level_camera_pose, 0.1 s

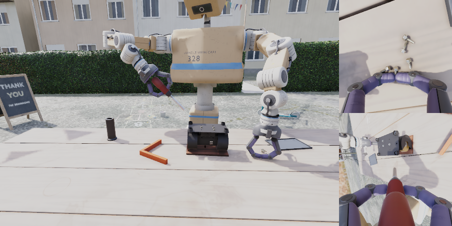R -15 138 799, 68 71 -14, -69 70 17, 23, tips 0 -21 130, 0 19 130. L 342 370 608, -6 100 2, 96 7 -28, 0, tips 0 8 127, 0 -7 128. Base. Camera 366, -1 28 96, 100 2 0
R496534450568571486431570517023t500500500i500500500 L586593402494600502596507472000t500500500i500500500 B500500500

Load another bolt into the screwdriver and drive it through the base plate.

R496534450568571485431570517008t500513493i500478487 L585592402493600502596507472000t500491495i500516489
